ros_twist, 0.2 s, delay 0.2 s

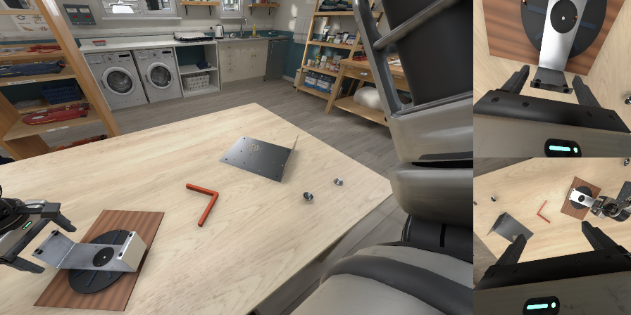R 402 -38 531, 0 0 -100, 0 100 0, 110. L 499 253 72, -3 -5 -100, -84 55 0, 85. Base. Head -31 40. Camera 113 -44 514, 66 -39 -64, -51 -86 0

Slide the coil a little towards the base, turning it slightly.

right_twist: {linear: {x: 0.000, y: 0.000, z: 0.000}, angular: {x: 0.00, y: 0.00, z: 0.00}}
right_gripper: {position: 0.110}
left_twist: {linear: {x: -0.005, y: -0.007, z: 0.000}, angular: {x: 0.00, y: -0.01, z: 0.04}}
left_gripper: {position: 0.052}
cmd_vel: {linear: {x: 0.000, y: 0.000}, angular: {z: 0.00}}
head: {pan: 0.00, tilt: 0.00}
